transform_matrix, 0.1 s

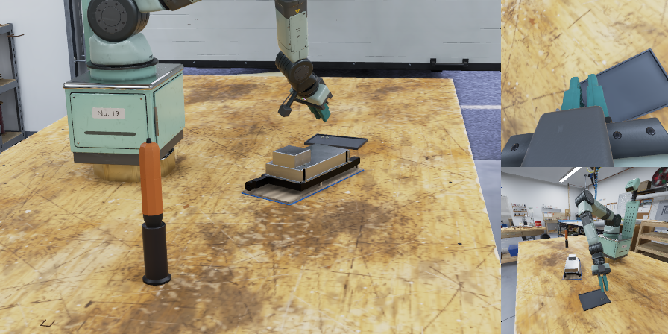R 422 327 71, 25 66 -71, 87 -48 -14, 11. Camera 637 -1728 570, -19 94 -30, 98 19 -2
matrix: 0.430 0.868 0.249 0.422 0.584 -0.478 0.656 0.327 0.688 -0.137 -0.713 0.071; gripper: 0.011

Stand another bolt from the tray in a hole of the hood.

matrix: 0.297 0.918 0.262 0.420 0.590 -0.392 0.705 0.329 0.750 -0.055 -0.659 0.074
